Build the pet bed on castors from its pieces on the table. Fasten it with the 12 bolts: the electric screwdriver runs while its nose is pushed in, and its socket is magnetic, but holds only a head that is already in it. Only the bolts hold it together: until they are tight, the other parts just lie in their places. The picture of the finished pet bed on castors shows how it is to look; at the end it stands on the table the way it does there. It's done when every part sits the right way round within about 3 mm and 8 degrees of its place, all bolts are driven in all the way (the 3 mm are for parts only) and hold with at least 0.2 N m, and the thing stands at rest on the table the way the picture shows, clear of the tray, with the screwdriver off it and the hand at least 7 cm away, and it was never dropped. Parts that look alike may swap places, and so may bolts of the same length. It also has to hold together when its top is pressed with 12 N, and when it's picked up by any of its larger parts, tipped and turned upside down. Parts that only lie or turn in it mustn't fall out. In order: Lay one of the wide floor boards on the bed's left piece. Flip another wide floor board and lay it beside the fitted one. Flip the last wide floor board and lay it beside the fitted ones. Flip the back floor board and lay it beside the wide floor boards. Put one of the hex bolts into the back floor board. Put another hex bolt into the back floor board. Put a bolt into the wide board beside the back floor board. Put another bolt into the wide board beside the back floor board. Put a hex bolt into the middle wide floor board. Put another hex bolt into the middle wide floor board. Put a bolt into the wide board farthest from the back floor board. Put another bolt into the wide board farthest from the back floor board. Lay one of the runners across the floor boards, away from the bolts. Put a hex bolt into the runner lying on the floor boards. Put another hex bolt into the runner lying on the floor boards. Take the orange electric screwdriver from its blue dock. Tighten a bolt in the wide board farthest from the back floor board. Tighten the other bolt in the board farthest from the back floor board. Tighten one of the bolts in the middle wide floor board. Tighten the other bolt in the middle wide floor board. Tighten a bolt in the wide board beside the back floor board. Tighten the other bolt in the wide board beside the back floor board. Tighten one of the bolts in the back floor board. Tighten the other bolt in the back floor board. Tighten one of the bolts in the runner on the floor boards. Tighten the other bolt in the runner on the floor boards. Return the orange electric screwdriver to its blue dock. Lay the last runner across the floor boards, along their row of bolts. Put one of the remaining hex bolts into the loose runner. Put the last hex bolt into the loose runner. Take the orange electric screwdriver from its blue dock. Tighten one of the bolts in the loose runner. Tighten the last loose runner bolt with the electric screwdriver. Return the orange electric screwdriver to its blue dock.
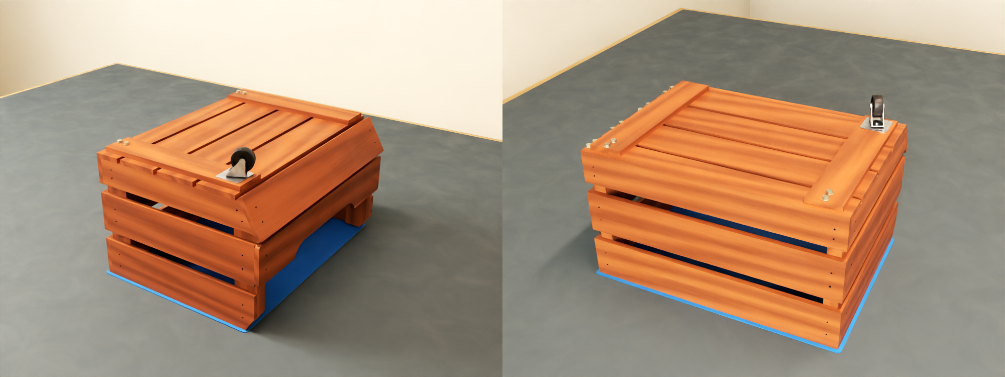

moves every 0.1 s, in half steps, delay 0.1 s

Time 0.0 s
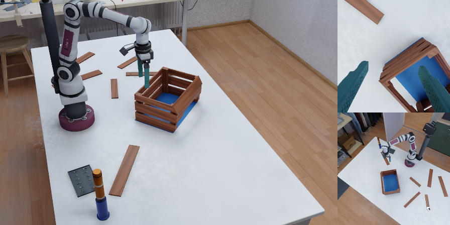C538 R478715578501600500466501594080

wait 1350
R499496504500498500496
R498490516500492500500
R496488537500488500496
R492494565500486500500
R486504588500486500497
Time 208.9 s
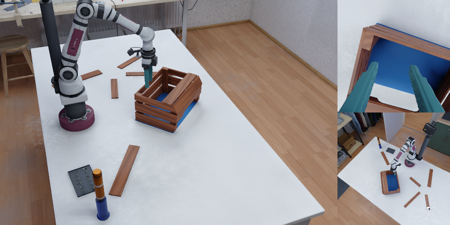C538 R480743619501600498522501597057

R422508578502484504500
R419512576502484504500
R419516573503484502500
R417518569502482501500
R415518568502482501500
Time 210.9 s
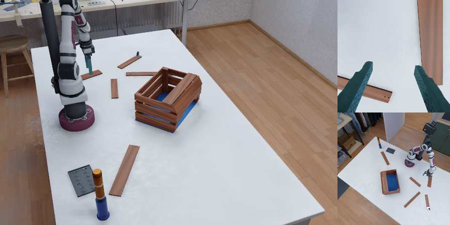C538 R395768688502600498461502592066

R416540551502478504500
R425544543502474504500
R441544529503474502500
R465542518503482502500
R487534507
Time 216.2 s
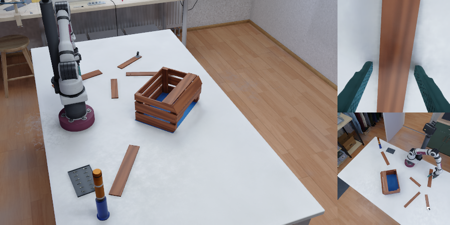C538 R375788698507599492442511580066

R502504501500500500460
R502504501500500500460
R502504501500500500460
R500504500500500500460
R501502498498500499460
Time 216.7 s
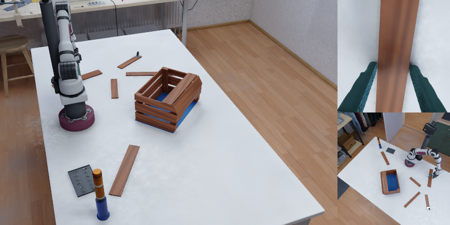C538 R375789699507599492441510580047

R501504498500500500467
hold
hold
R502504497
R501498498
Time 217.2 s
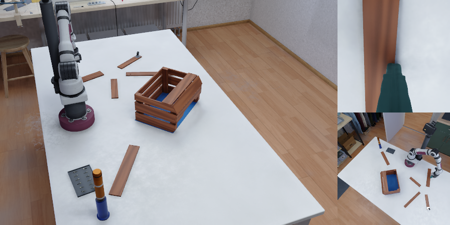C538 R375788699507599492441510580000

R501490498
R500486500
R500486500
hold
hold
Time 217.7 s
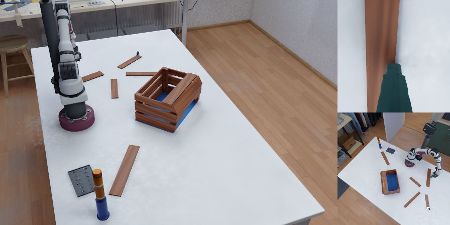C538 R376786699507599492441510580000

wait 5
R500498500500500500536
R500492500
R500488500500500500540
R500486500500500500540
R500486500500500500540
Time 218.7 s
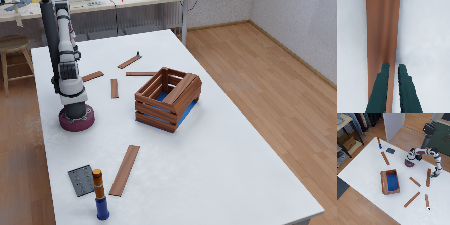C538 R375784698507599492441510580028

R500490500500500500531
hold
hold
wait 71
R501502498
R506508492503500502500
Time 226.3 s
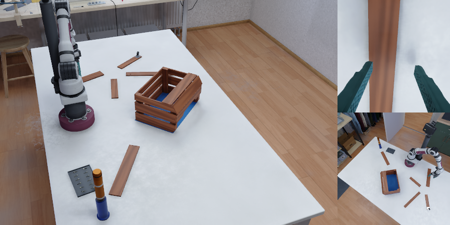C538 R375782699507599492441510580066

R511516483508498506500
R515518478511496509500
R514518476509496507500
R510516485506496505500
R505516494
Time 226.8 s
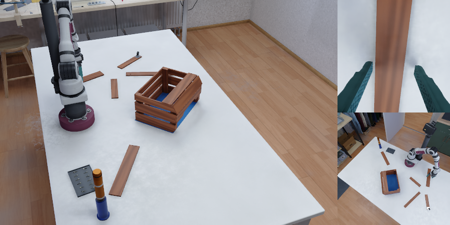C538 R378786694502600499439502580066

R501514498
R500510500
R500506500
R500504500
hold
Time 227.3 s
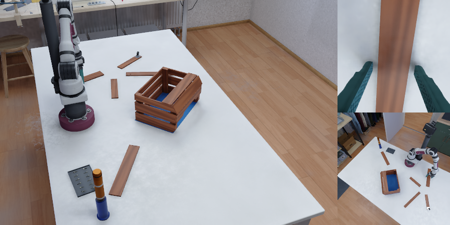C538 R379789694501600500439501579066

hold
R500500500500500500460
R500500500500500500460
R500500500500500500460
hold
R500500500500500500460
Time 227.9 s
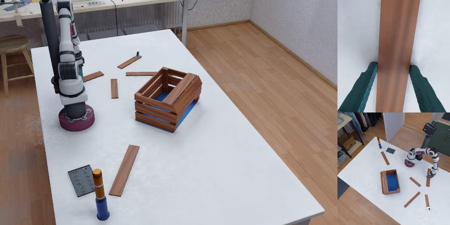C538 R379789694501600500439501579049

R500500500500500500490
R500498500500500500490
R499492502500500500490
R499486502
R500482500
R501484498
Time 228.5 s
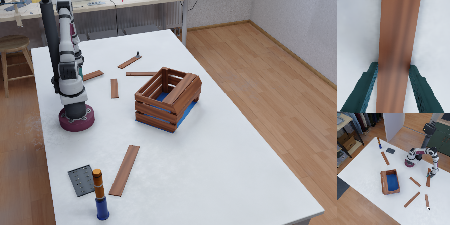C538 R379787694501600500439501579049

R500488500
R500496500
hold
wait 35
R500498500
R503490500500494500500
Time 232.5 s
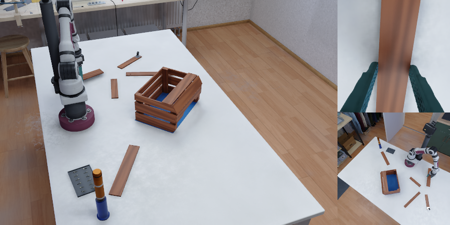C538 R379785694501600500439501579049

R510480497500488500500
R529466492500480500500
R551456484500472500500
R571450475500470500500
R582450468498472499500
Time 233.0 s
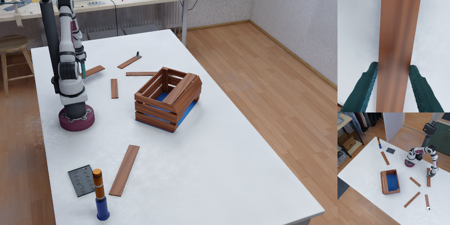C538 R384779692500600500428500570049

R587452462498474499500
R588456457498476499500
R587458455497476498500
R587458452498478496500
R586458451500478497500
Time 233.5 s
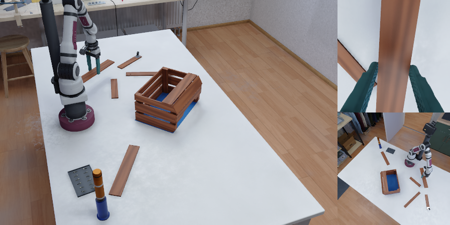C538 R406767683499600501414499551049

R584462447498480499500
R583464444497480498500
R586464441497480498500
R584466439497480498500
R583468438497480498500
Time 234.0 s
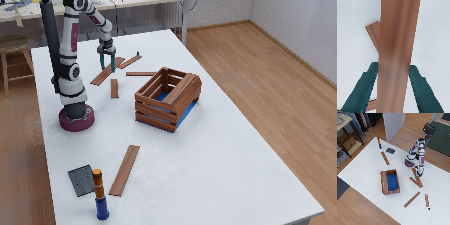C538 R428757670499600501406498534049

R578472434498478496500
R575472432498478496500
R575472429497478498500
R573472428497480498500
R573476425498478499500
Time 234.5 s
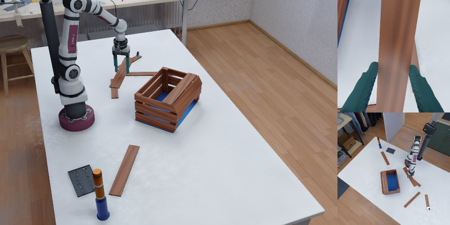C538 R448749653499600502401499515049

R571478421498478499500
R569480417496476499500
R566482414497476498500
R564486413497474498500
R561490413497472498500
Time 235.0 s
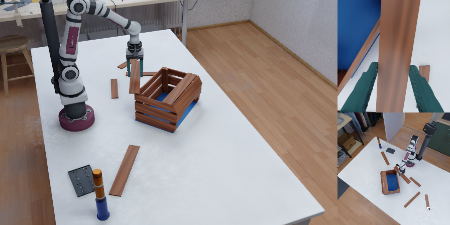C538 R466744633499600502400499495049

R555498416497468500500
R547508422498466499500
R531522443498468499500
R517532465497474498500
R508532483497484498500
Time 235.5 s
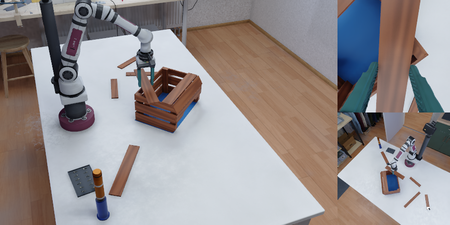C538 R478744614499600502405499468049

R502528494498494499500
R501516498
hold
hold
hold
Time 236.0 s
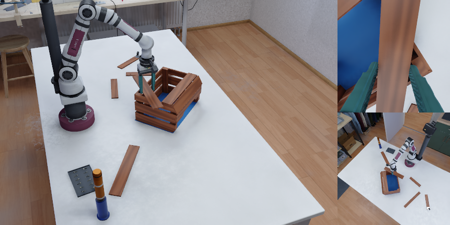C538 R479750612500600500408500461049

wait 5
R500502500500500500514
R500502500500500500509
hold
hold
hold
hold
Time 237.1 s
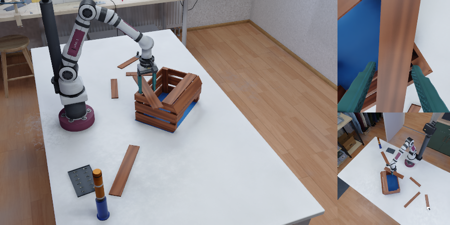C538 R479750612500600500408500461058

R500498500
R500488500497500500500
R499474502496500499504
R499474502487500494500
R497482500476500491508
R498488503467500487500
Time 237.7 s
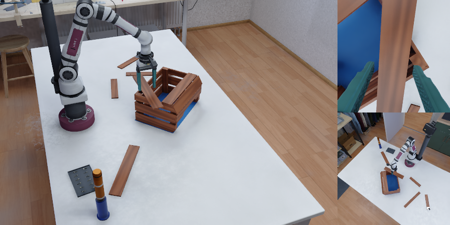C538 R479746612502600494408500462065

R498486509464500484500
R495486516463500486500
R493488522463500486500
R489490527463500486500
R489490530466500485500
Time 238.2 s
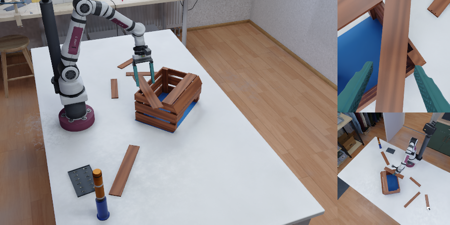C538 R477743616517590459408500462066

R487490533466500485500
R484492536464500487500
R484494539463500486500
R488496541463500486500
R486500540464500487500
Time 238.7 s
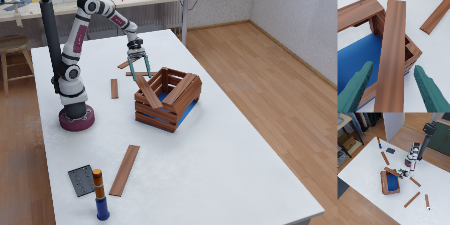C538 R474741625527572436408500461066

R484500539464500487500
R486500537464500487500
R487498536463500486500
R487500533464500484500
R486500530464500484500
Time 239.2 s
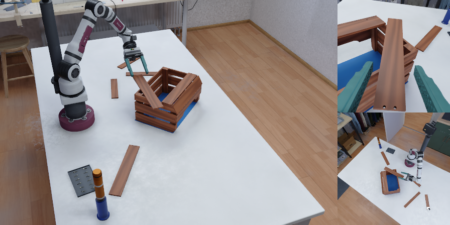C538 R470740634535543417408499461066

R489500527463498486500
R491500521463498486500
R494502513464500487500
R497504507469500488500
R498512503478500493500
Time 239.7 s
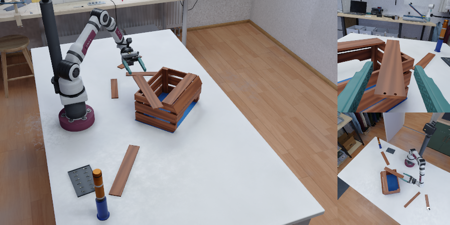C538 R467740640539510408408499461066

R499522502488500496500
R499518502494500498500
R500508500
hold
hold
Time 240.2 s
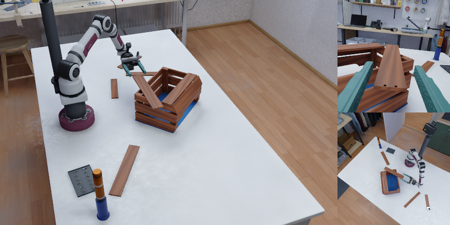C538 R467744640539500408408499461066

hold
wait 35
R502504501
R502516501
R503526502
R502530501
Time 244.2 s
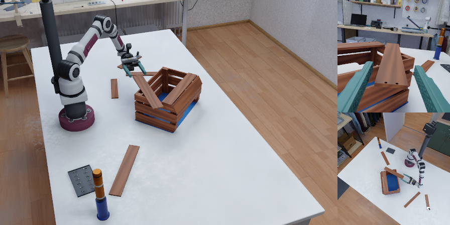C538 R467746640539500408408499461066

R502524501501500498500
hold
hold
R500500500
R500500500500500500460
R500500500500500500460
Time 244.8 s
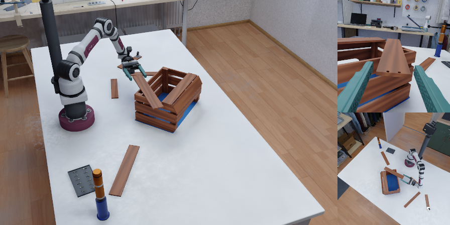C538 R467750641539501408408500461066

R500500500500500500460
R500500500500500500460
R500500500500500500490
R500500500500500500490
R500498500500500500490
R500488500
R500478500
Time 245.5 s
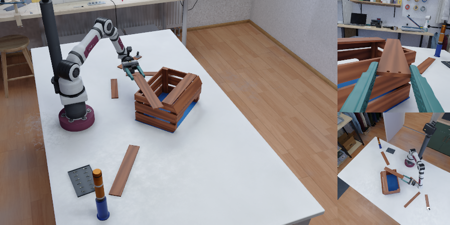C538 R467749641539501408408500461049

R500468500
R500466500
R500470500
R500480500
R500490500
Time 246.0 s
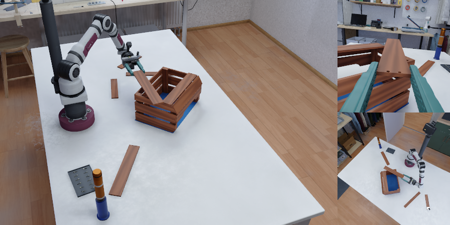C538 R467742641539501408408500461049

hold
hold
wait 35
R500498500500500497500
R500498500507500482500
R502500501514500463500
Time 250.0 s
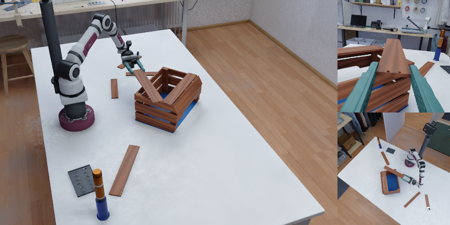C538 R468741641539501408408501461049

R502500501523500439500
R500500500531498420500
R498500499538498405500
R498500499540500399500
R500500500542500396500
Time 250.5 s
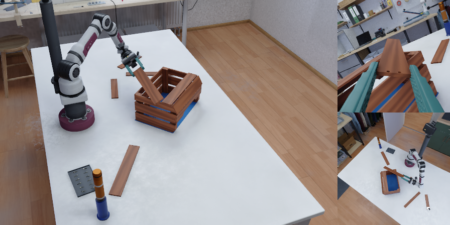C538 R468741641540500408425558468049

R500500500542500393500
R500500500543500391500
R500500500543500391500
R500500500543500391500
R499500502543500391500
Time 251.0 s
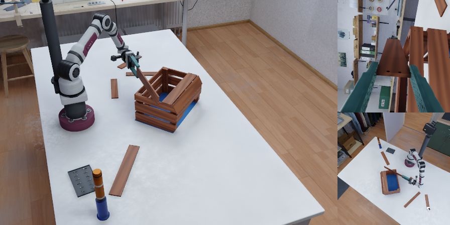C538 R468741641539499408517598506049

R500500500542500393500
R500498500541500394500
R500498500539498400500
R500500500535498408500
R500500500531500423500
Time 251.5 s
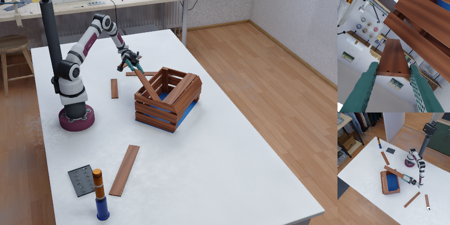C538 R468741641538499407582547533049

R500502500525500440500
R500510500515498466500
R500522500
R501532498500500497500
R501534498
